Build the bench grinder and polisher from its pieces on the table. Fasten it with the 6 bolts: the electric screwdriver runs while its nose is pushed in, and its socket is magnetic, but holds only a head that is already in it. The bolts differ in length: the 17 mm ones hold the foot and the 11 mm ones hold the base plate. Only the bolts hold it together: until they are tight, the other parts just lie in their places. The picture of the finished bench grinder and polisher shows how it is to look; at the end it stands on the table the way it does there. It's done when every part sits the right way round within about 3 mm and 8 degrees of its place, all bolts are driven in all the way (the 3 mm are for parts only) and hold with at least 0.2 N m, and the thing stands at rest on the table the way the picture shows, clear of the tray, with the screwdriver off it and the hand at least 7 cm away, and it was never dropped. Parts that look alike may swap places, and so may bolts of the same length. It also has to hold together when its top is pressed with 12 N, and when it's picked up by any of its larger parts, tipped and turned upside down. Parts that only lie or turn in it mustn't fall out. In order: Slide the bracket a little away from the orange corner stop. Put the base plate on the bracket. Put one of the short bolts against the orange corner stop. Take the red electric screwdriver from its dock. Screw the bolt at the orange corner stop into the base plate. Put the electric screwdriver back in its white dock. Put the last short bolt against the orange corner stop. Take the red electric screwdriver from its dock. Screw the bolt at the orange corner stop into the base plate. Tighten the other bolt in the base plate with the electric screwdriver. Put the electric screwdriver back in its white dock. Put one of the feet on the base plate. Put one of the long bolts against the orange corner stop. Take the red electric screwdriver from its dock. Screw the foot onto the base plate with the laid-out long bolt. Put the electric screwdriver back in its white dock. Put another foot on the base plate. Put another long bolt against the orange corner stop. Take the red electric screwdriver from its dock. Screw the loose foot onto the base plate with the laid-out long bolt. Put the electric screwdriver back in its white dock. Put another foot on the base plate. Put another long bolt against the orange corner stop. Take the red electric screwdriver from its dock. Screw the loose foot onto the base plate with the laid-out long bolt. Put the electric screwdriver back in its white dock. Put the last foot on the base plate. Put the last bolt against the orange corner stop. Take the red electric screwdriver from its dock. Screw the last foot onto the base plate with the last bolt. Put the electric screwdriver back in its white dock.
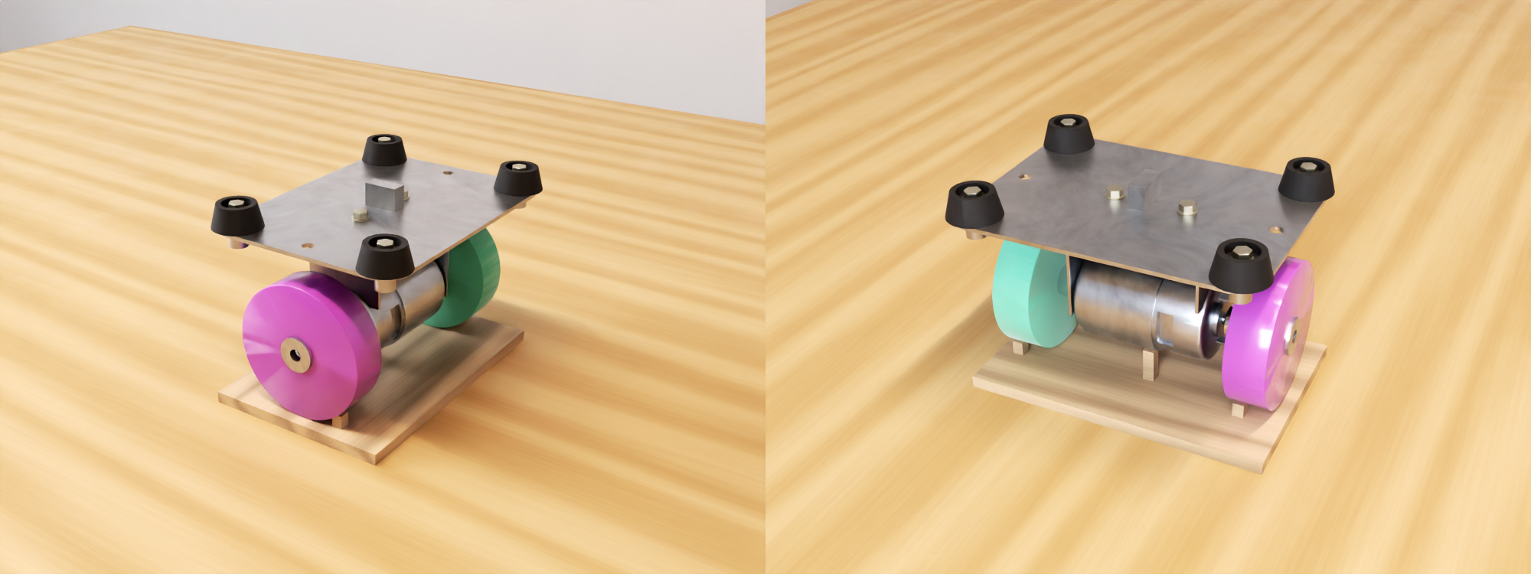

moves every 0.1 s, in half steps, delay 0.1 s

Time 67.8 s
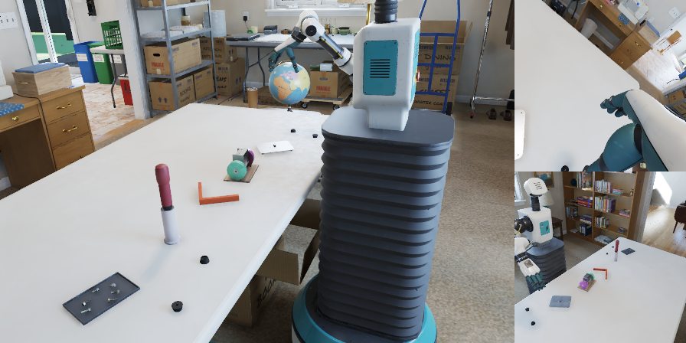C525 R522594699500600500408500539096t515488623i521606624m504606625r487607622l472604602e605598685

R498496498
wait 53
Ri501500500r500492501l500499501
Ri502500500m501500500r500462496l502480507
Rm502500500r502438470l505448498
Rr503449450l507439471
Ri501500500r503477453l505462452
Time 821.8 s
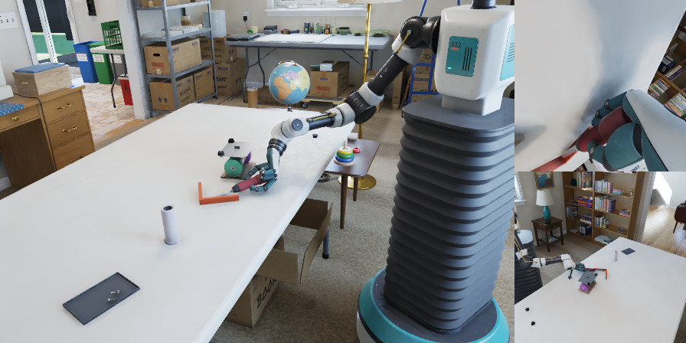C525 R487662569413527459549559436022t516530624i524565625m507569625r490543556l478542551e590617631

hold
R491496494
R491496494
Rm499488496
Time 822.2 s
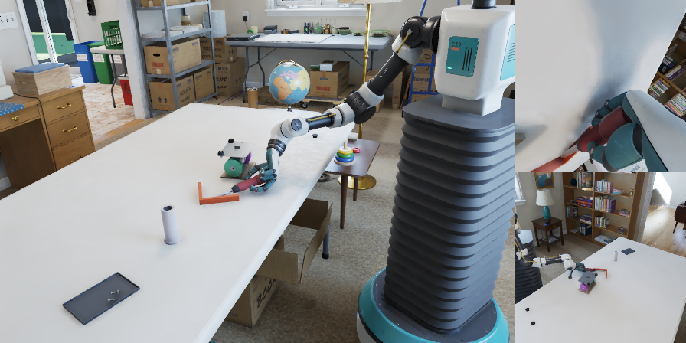C525 R486662569413527459549559436022t515530624i524565625m507569625r490543556l478542551e590617630

R489494494
R500496498t502517494
hold
hold
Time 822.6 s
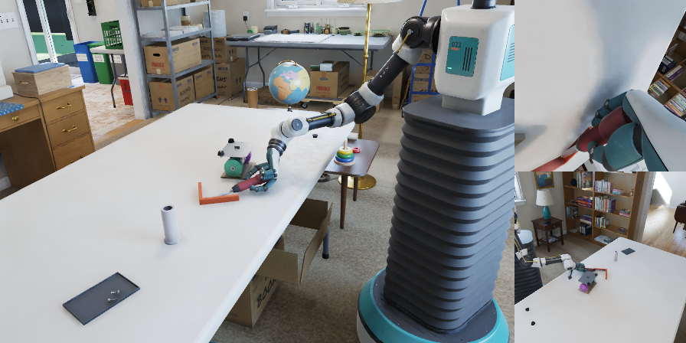C525 R487662569413527459549559436022t516530623i524565625m506569625r490543556l478542551e590617631

hold
hold
hold
hold
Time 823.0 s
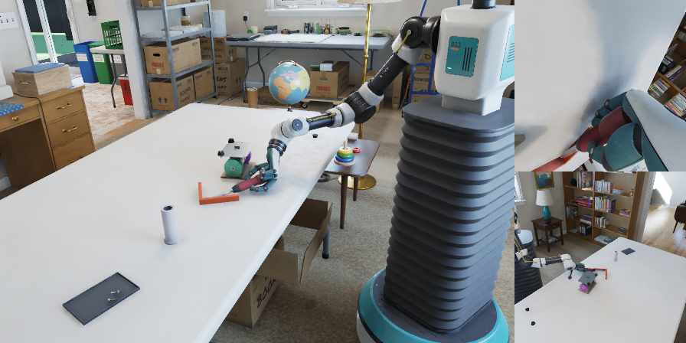C525 R487662569413527459549559436022t516530623i524565625m506568625r490543556l478542551e590617631

R499492496
R503490495
R506484499t501517495
R509478508
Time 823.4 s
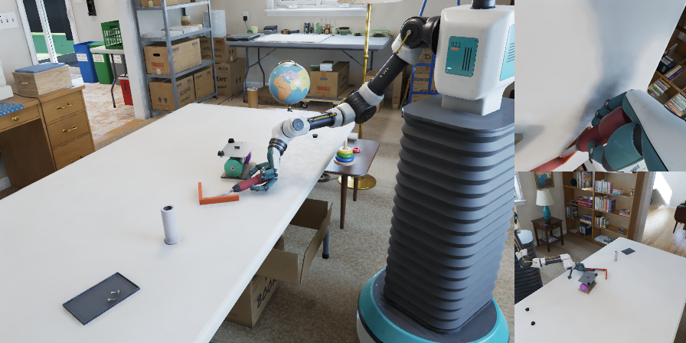C525 R488660569413527459549559436022t517530623i524566625m506568625r490543556l478542551e591617632

R512468513
R511460515i498491497
R508466510
R505480503
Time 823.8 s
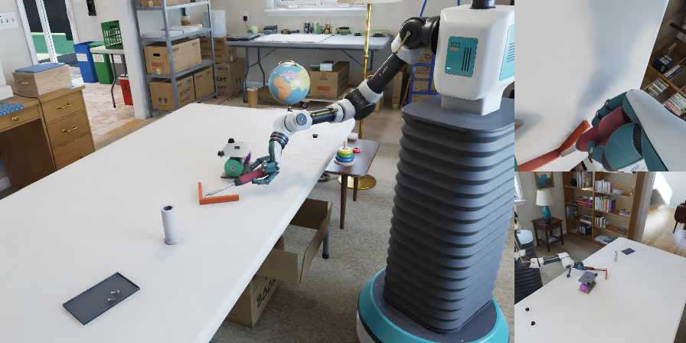C525 R489654572413527459549559436022t517530624i524566625m506568625r490543556l478542551e591615638

Rt499517494
hold
hold
hold
hold
